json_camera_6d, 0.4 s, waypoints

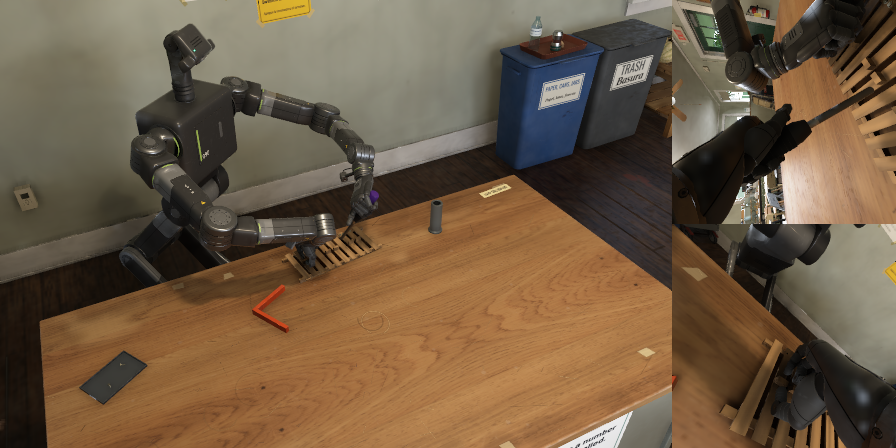R -95 121 1904, 4 80 60, -52 -50 70, 10, tips 18 30 106, 18 65 108, 7 44 74, -10 42 64, -22 40 58. L 119 -9 1829, 57 82 4, 59 -44 68, 0, tips 65 -96 79, 21 -29 73, 5 -27 63, -11 -25 57, -29 -45 74. Base. Camera 2001, -5 -80 -59
{"right": {"position": [-0.095, 0.121, 1.904], "rotation": [-0.856, 0.339, -0.390, -0.515, -0.495, 0.699], "gripper": 0.010, "thumb": [0.018, 0.030, 0.106], "index": [0.018, 0.065, 0.108], "middle": [0.007, 0.044, 0.074], "ring": [-0.010, 0.042, 0.064], "little": [-0.022, 0.040, 0.058]}, "left": {"position": [0.119, -0.009, 1.829], "rotation": [-0.571, 0.365, 0.736, 0.591, -0.440, 0.676], "gripper": 0.000, "thumb": [0.065, -0.096, 0.079], "index": [0.021, -0.029, 0.073], "middle": [0.005, -0.027, 0.063], "ring": [-0.011, -0.025, 0.057], "little": [-0.029, -0.045, 0.074]}, "base": [0.000, 0.000, 0.000]}

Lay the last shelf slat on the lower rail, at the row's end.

{"right": {"position": [-0.096, 0.094, 1.886], "rotation": [-0.856, 0.340, -0.390, -0.515, -0.495, 0.699], "gripper": 0.010, "thumb": [0.018, 0.030, 0.106], "index": [0.018, 0.065, 0.108], "middle": [0.007, 0.044, 0.074], "ring": [-0.010, 0.041, 0.065], "little": [-0.021, 0.040, 0.059]}, "left": {"position": [0.119, -0.010, 1.829], "rotation": [-0.573, 0.362, 0.736, 0.590, -0.441, 0.676], "gripper": 0.000, "thumb": [0.064, -0.096, 0.080], "index": [0.022, -0.029, 0.069], "middle": [0.005, -0.028, 0.061], "ring": [-0.011, -0.026, 0.054], "little": [-0.029, -0.045, 0.074]}, "base": [0.000, 0.000, 0.000]}
